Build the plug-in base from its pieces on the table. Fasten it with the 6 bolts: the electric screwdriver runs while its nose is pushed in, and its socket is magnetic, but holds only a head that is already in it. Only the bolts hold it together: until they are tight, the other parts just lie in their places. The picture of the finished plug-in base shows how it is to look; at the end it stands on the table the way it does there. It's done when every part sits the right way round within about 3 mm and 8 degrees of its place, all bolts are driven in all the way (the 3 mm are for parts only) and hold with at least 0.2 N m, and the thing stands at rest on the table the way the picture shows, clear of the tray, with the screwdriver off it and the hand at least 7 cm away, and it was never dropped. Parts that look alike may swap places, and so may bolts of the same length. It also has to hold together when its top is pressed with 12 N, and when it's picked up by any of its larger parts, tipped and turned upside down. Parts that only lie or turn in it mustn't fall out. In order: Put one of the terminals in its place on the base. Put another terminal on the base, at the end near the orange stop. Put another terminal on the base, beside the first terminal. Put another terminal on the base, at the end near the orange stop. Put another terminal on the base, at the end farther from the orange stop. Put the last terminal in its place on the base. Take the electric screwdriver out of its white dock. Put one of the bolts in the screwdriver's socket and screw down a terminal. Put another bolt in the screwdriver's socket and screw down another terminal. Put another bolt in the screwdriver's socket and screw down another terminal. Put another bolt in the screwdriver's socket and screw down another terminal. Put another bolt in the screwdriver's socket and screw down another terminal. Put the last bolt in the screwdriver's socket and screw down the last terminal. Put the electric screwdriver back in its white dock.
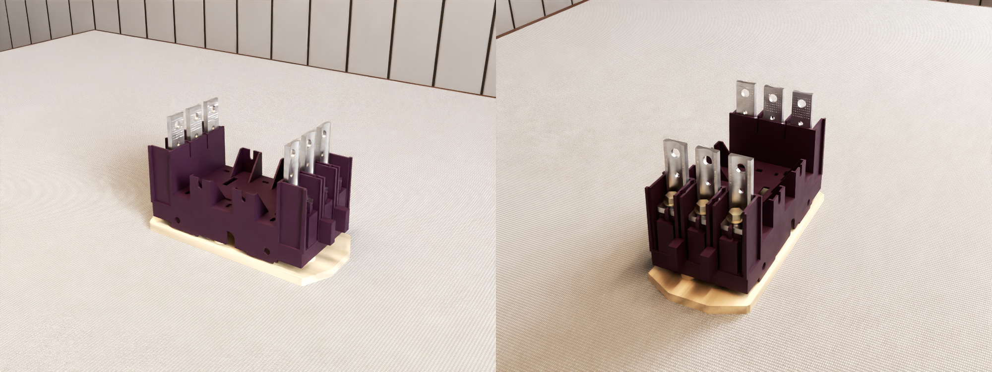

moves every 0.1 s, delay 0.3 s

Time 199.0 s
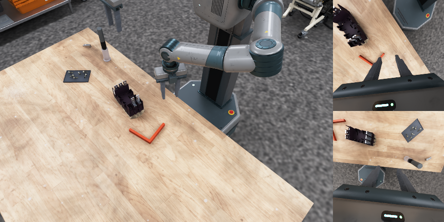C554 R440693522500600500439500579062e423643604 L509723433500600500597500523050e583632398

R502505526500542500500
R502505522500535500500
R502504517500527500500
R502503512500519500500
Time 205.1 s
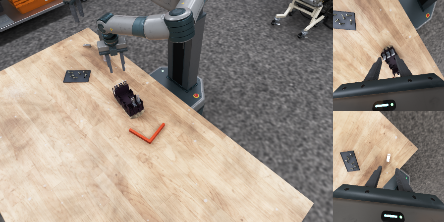C554 R375723581501600500527500596050e362653665 L443723476500600500597500524050e518633441

R503559499
R503551499
R503542499
R503534499
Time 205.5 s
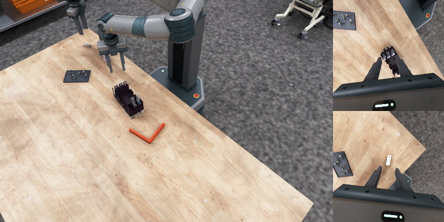C554 R375744581501600500527499596050e362661664 L443723476500600500597500524050e518633441

R502525499
R502516500
R501508500
hold
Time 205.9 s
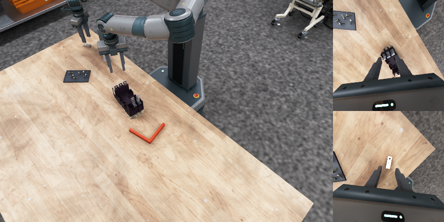C554 R376758581501600500527500596050e363668662 L443723476500600500597500524050e518633441

hold
hold
hold
hold
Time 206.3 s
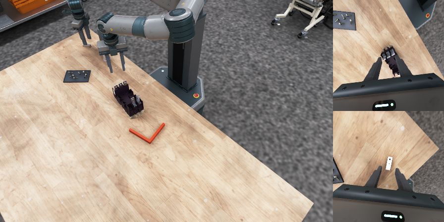C554 R376761581500600500527500596050e363670661 L443723476500600500597500524050e518633441

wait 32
R501501500500501500500e499498496
R501504500500502500500
R502511499500503500500
R502517499500504501500
R502520499500504501500
R501519499
R501516500500502500500
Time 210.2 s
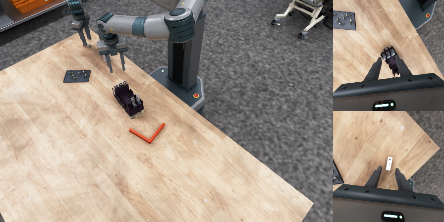C554 R376762581500600500529500596050e363670661 L443723476500600499597500524050e518633441

R501512500
R501508501
hold
hold
